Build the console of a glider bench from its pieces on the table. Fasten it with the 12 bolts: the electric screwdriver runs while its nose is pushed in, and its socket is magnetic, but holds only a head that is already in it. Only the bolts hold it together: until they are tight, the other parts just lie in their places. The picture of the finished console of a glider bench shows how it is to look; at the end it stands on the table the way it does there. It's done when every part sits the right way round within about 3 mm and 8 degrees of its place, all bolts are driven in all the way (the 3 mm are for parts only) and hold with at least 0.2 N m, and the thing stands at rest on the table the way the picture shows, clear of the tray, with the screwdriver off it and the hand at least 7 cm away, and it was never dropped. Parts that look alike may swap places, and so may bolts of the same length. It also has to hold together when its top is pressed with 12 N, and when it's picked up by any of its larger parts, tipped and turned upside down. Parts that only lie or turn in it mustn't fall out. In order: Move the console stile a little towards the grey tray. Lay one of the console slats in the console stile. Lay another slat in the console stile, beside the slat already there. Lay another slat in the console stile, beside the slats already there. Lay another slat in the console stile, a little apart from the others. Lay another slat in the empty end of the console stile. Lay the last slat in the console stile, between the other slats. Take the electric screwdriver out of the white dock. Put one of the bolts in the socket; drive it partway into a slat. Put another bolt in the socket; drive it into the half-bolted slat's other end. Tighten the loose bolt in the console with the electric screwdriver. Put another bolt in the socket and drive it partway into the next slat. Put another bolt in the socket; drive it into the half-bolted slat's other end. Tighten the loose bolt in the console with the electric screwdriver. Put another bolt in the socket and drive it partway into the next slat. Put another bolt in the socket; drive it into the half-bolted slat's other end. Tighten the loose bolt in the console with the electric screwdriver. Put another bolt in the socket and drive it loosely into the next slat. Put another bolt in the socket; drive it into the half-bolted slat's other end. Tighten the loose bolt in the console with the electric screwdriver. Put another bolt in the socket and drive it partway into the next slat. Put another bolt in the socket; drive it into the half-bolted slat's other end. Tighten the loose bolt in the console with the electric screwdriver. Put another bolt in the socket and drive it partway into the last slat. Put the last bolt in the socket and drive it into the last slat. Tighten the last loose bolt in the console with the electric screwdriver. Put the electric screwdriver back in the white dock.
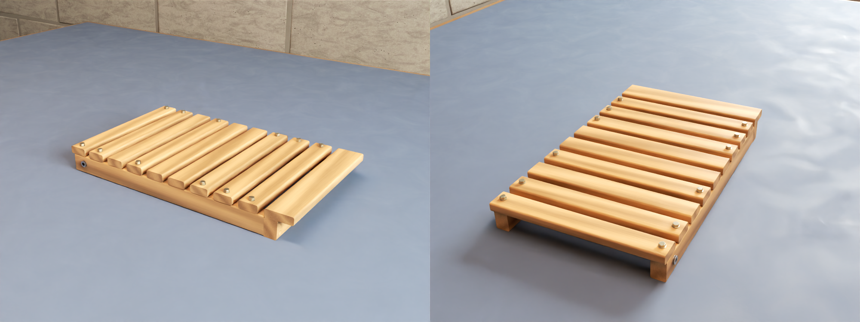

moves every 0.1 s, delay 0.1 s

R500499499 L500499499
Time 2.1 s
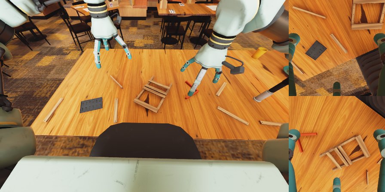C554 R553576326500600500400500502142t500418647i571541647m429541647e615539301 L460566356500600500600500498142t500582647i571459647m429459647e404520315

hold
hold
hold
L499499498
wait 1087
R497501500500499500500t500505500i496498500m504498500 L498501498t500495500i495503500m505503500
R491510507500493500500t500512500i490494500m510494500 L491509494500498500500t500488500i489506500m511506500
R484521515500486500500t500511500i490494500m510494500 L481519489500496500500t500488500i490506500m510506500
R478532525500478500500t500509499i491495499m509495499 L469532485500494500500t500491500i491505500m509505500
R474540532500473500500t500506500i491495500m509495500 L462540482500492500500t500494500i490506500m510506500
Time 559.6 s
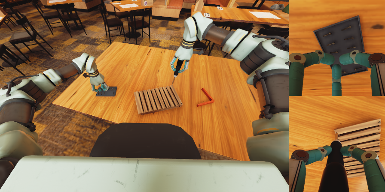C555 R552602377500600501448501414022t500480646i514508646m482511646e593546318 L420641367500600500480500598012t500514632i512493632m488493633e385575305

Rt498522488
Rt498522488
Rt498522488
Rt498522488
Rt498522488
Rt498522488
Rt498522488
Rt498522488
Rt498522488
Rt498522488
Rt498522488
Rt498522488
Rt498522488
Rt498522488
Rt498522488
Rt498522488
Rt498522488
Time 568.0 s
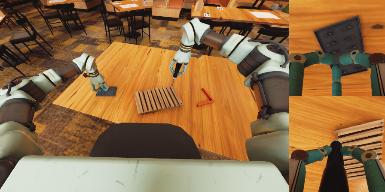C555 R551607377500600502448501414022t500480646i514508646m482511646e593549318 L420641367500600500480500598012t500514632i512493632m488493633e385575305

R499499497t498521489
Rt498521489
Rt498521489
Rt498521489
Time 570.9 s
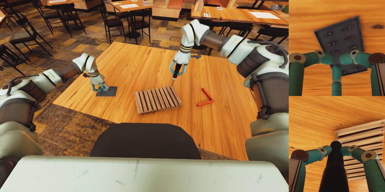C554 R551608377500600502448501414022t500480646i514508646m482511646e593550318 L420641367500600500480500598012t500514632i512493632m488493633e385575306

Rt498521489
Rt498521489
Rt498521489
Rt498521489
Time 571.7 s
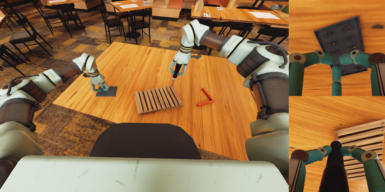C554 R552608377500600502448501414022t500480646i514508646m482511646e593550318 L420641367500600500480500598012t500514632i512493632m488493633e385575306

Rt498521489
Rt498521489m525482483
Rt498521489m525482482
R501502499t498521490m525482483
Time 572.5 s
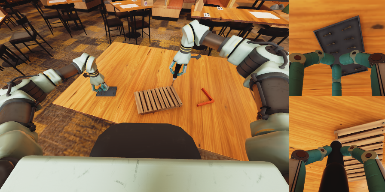C554 R551608377500600502448501414022t500480646i514508646m482511646e593550318 L420641367500600500480500598012t500514632i512493632m488493633e385575306

R501503499t498521489i481489488
R501506498t498521489
R500509498t498521489
R501512499t498521489
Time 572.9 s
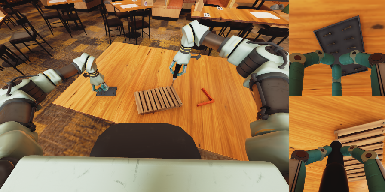C554 R551609377500600502448501414022t500480646i514508646m482511646e593551318 L420641367500600500480500598012t500514632i512493632m488493633e385575306

R501516499t498521489m524482484
R502520499t498521490m523483485
R502523499i476486484m524485485
R502524499
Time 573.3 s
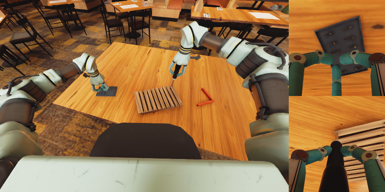C554 R552610378500600503448502414022t500481646i515508645m482512645e593552320 L420641368500600501480499598012t500514632i512493632m488493633e386575307

hold
hold
hold
hold
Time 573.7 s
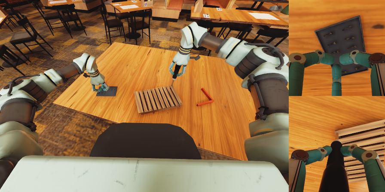C554 R552610379500600503448502414022t500481646i515508645m483512645e593552320 L421641368500600500480500598012t500514632i512493632m488493633e386575308

hold
hold
R502523498
R502524498
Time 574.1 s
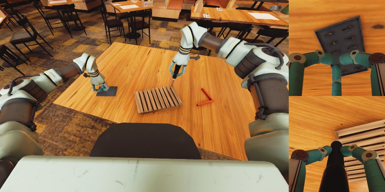C554 R552610379500600503448502414022t500481646i515508645m483512645e593552320 L421641368500600500480500598012t500514632i512493632m488493633e386575308

hold
Ri475487484
hold
hold
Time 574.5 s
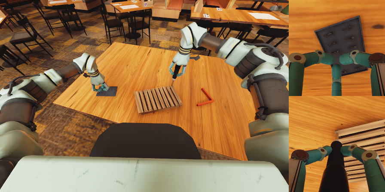C554 R552610379500600503448502415022t500481646i515508645m483512645e592552320 L421641368500600501480499598012t500514632i512493632m488493633e386575308

hold
hold
Rt500519490i474497486
hold
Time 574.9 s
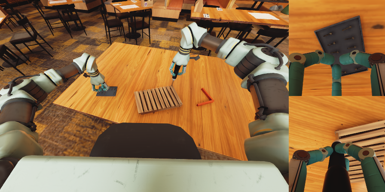C554 R552610379500600503449502414021t500483645i515496643m494521643e592552320 L421641368500600500480500598012t500514632i512493632m488493633e386575308

Rm512475488
hold
hold
hold
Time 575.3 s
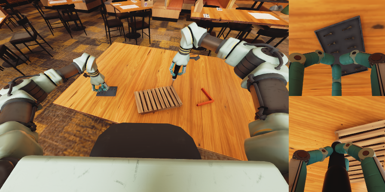C554 R552610379500600503448502414020t500483645i515496643m494521643e592552320 L421641368500600501480499598012t500514632i512493632m488493633e386575308

hold
hold
hold
R502523498t500514493i483495491m512483491
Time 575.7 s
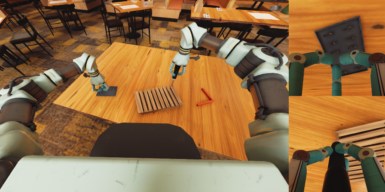C554 R552610379500600503448502415020t500483645i515496643m494521643e592552320 L421641368500600500480500598012t500514632i512493632m488493633e386575308

Rt500505498i493499498m504494498
Rt500499500i500501500m499500500
Rt500498500i501501500m498501500
Rt500497500i502502500m497501500
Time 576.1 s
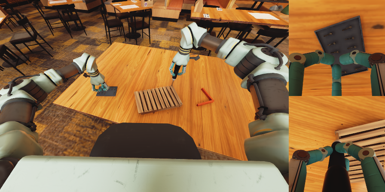C554 R551610379500600503448502414024t500481646i517496644m494523643e592552320 L421641368500600501480500598012t500514632i512493632m488493633e386575308

Rt500496500i502503500m496501500
Rt500490500i509513501m486500502
Ri512515502m484495503
Rt500494501i508516502m488494503
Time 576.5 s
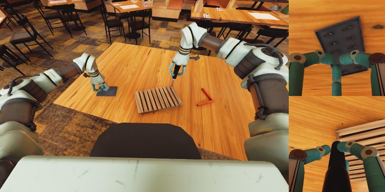C554 R551610379499600503448502414035t500474646i523504644m485523644e593552320 L421641368500600500480500598012t500514632i512493632m488493633e387575308

Ri502508502m493494502
Ri498504501
R504523496498500500500m498497500
R504524496497500500500
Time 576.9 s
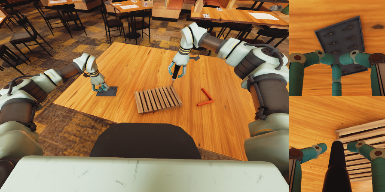C554 R551610379499600503448502414044t500470647i527515647m475516647e593552320 L421641368500600500480500598012t500514632i512493632m488493633e387575308

hold
Rt500505500i497498500m503498500
Rt500506500i496498500m504497500
Rt500506500i496498500
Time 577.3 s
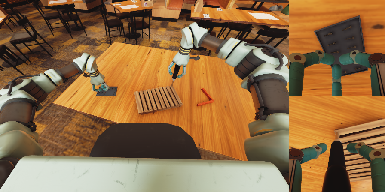C554 R551610379498600502448501414040t500473647i525514647m476514647e593552320 L421641368500600501480499598012t500514632i512493632m488493633e387575308

Rt500506500i496498500m504497500
Rt500506500i496497500m504498500
Rt500506500i496497500m504498500
Rt500503500i496497500m500501500
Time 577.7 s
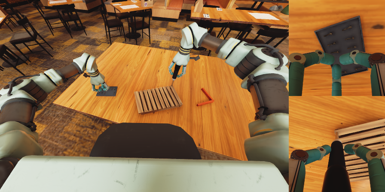C554 R551610379498600502448501414029t500480647i520512647m479512647e593552320 L421641368500600500480500598012t500514632i512493632m488493633e387575308

Rt500500499i496498500
Ri495498500m500500499
Rt500510496i491495495m511493495
Rt500518492i481489489m521488489
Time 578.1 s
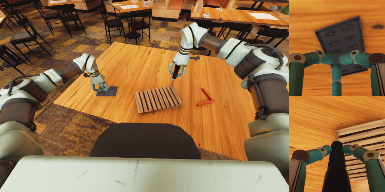C554 R551610379498600502448501414027t500480647i517510647m479512647e593552320 L421641368500600501480499598012t500514632i512493632m488493633e387575308

Rt500524488i474485482m528484483
Ri475486483
hold
hold
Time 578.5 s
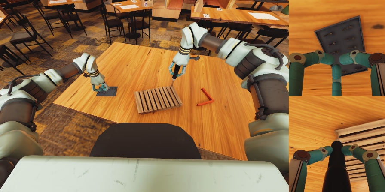C554 R551610379499600503448501414023t500482646i516509646m481512646e593552320 L421641368500600500480500598012t500514632i512493632m488493633e387575308

hold
hold
hold
hold
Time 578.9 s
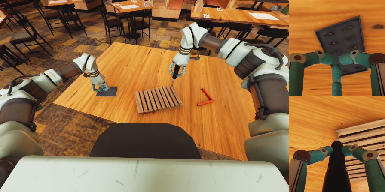C554 R551610379499600503448502414023t500482646i516509646m481512646e593552320 L421641368500600500480500598012t500514632i512493632m488493633e386575308

hold
hold
hold
R503519497
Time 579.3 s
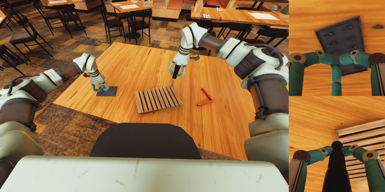C554 R551610379499600503448502414023t500482646i516509646m481512646e593552320 L421641368500600500480500598012t500514632i512493632m488493633e386575308

R503510498497500499500
R503502498
R503499497499500500500
R505498493502500501500
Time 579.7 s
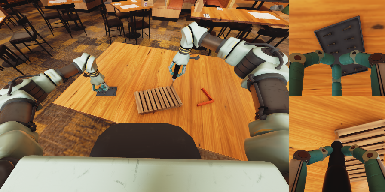C554 R551610378499600501449500414023t500482646i516509646m481512646e592551319 L420641367500600500480500598012t500514632i512493632m488493633e386575306

R509499486508500505500
R514501479513500508500
R517502473517501510500
R518504471519501511500e554531457
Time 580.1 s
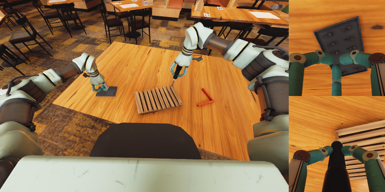C555 R554609373491599514449508415023t500482646i515509646m481512646e605555311 L420641367500600500480500598012t500514632i512493632m488493633e385575306

R518506471520501511500
R516506473518501511500
R514504477515500509500
R510497483
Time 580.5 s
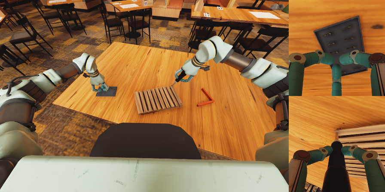C555 R558612366480592533447518417023t500482646i515509646m480511646e621565295 L420641367500600500480500598012t500514632i512493632m488493633e385575306

R505488490502500501500
R498478500495500497500
R492472511488500492500
R487470519483500489500
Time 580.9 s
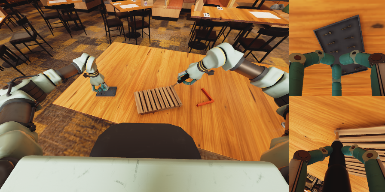C554 R559607365480592533447518417023t500482646i516509646m481512646e620562296 L420641367500600500480500598012t500514632i512493632m488493633e385575306

R484472526480500488500
R482477528479500488500
R481483530479500488500
R483488526482500489500
